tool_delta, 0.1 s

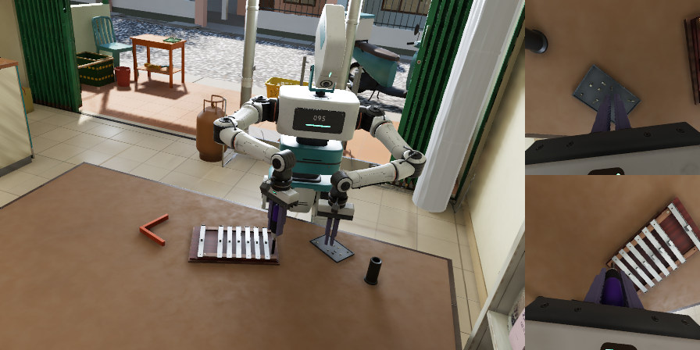R 116 800 1145, 0 100 0, -66 0 75, 30. L 337 911 1250, 0 100 0, -99 0 13, 9. Base. Camera 1703, 4 46 89, 100 -9 0

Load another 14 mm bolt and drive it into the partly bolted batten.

R500500503500500500490 L500500500 B500500500
